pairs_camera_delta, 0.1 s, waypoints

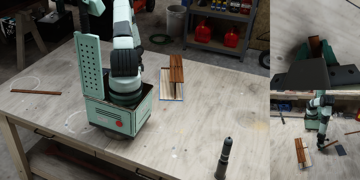R 6 -51 1770, 1 81 58, 13 58 -81, 37. Camera 1003, -1 -81 -58

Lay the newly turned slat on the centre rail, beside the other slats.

position x=-39 y=+1 z=-3 rotation rx=-0.6 ry=+0.4 rz=+0.0
